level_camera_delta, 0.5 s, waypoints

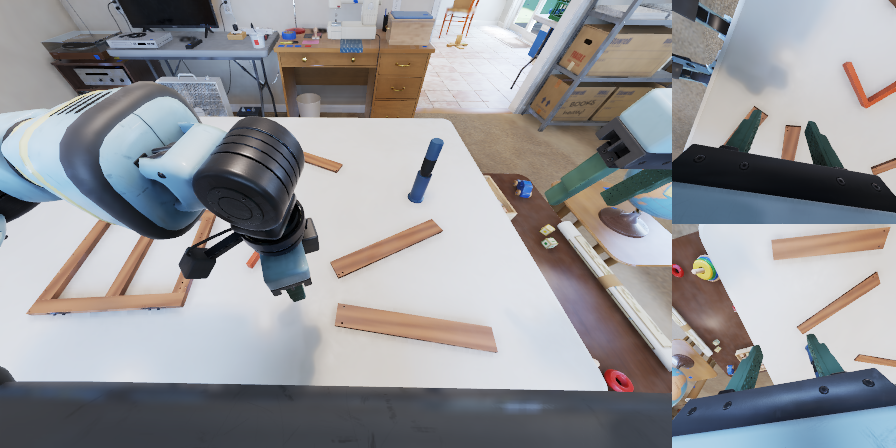R 314 196 202, 0 98 21, -100 0 2, 62. L -69 330 159, -1 100 6, -32 -5 94, 62. Base. Head 1 52. Camera 1246, 0 79 62, 100 0 0

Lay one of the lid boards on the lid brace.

R500500500500500500500 L613586474493555501500 B500500500
